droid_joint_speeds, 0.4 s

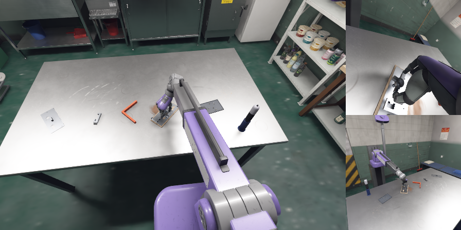R joints -7 75 202 29 -97 -126, 627 149 52, 0 0 -100, -65 76 0, 30, tips 15 11 122, 15 80 123, 7 33 70, -8 29 64, -17 31 56. Torso joints 685. Base. Head -6 55. Camera 28 164 894, 57 -6 -82, -10 -99 0

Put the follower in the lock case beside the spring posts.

[-0.07, -0.01, 0.017, -0.04, -0.06, -0.10, 0.84, 0.000, 0.000, 0.000, 0.000, 0.000, 0.000, 0.000, 0.000, 0.000, 0.000, 0.000, 0.000, 0.000, 0.000, 0.000, 0.000, 0.000, 0.000, 0.000, 0.00, 0.00]
